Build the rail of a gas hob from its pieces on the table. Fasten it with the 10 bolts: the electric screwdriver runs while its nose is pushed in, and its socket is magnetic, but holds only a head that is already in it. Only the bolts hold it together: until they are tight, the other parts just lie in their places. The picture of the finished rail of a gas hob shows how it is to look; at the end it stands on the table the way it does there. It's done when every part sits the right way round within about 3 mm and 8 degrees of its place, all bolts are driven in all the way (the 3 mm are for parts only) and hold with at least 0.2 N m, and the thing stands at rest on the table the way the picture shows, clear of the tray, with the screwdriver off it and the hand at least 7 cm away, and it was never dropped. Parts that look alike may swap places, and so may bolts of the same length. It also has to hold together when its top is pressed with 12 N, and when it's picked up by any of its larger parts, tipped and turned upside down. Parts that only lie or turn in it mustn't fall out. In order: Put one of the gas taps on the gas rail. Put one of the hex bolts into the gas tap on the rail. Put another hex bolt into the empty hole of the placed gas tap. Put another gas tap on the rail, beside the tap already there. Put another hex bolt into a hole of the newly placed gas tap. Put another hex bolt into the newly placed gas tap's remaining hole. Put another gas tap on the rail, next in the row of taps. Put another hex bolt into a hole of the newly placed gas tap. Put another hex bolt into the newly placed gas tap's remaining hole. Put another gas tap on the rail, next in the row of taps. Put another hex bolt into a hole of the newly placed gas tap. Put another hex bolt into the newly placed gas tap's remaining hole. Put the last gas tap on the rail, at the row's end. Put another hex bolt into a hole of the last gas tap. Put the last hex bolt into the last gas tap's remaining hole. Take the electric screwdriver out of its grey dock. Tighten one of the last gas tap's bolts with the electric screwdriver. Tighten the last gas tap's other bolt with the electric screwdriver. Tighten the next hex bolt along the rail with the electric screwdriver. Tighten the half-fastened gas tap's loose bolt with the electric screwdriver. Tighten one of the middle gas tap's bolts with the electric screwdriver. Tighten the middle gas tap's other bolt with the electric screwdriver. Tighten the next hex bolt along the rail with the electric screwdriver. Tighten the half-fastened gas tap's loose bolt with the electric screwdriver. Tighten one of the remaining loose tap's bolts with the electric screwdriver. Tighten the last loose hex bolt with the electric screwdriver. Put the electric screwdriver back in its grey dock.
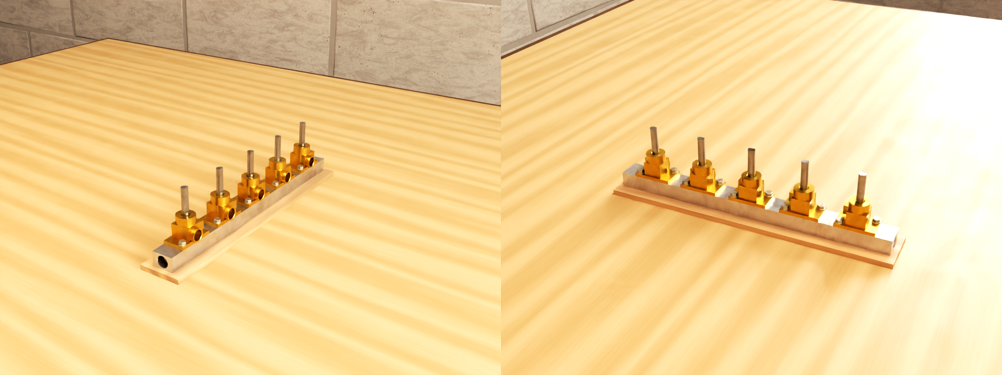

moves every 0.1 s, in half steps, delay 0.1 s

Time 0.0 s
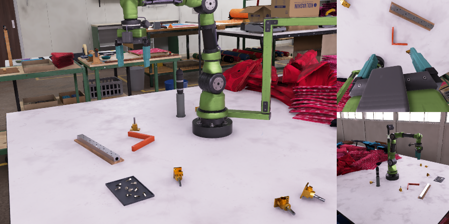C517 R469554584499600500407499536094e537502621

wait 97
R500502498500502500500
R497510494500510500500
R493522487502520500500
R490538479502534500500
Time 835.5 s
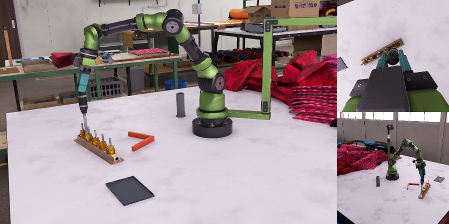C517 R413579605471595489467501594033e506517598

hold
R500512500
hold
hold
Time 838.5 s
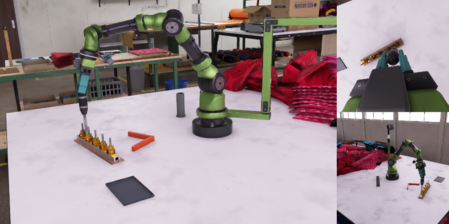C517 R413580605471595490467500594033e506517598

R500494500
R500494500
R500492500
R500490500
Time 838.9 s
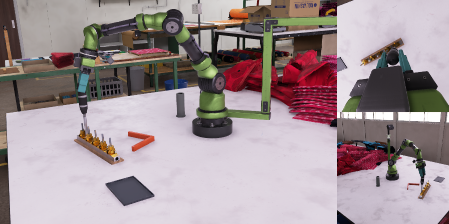C517 R413579605471595490467500594033e506517598

R500488500
hold
R500496502
hold
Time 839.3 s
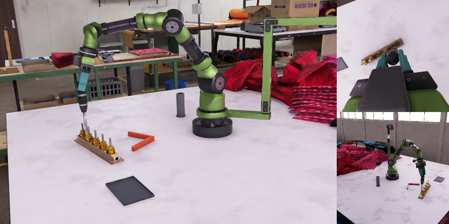C517 R413578605471595490467500595033e506517598

hold
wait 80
R502494500
R502482498
R501472490
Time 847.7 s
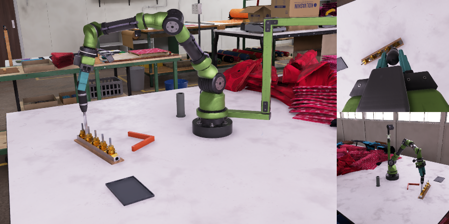C517 R413576605471595490467500594033e506517598

R500470474
R501478466
R499486466
R500494478
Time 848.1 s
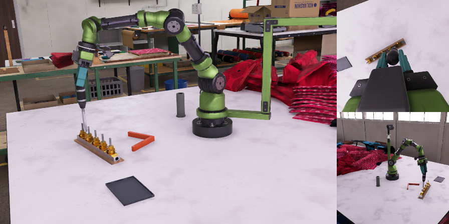C517 R413572599471595490467500595033e507517597

hold
R500500498
hold
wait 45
R500502500
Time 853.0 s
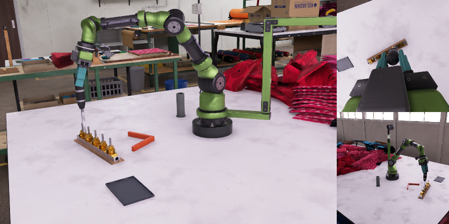C517 R413572597471595490467500595033e507517597

R500508500
R502512500
R502512500
R502508500
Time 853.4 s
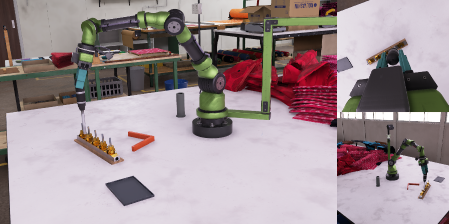C517 R413574598471595490467500595033e507517596

R500506500
R500506500
R500506500
R502504498
